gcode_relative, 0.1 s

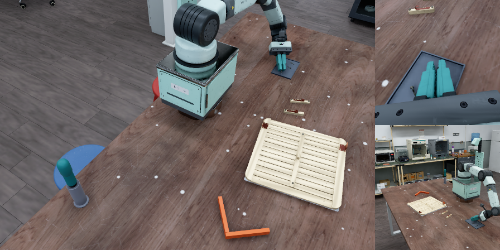R 213 400 21, 47 -70 -54, -83 -56 0, 7. Camera 485 -837 903, -37 57 -73, 84 54 0

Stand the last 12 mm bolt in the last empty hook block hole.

G91 G1 X0.0 Y0.0 Z0.0 A0.0 B0.0 C0.0 S4.2
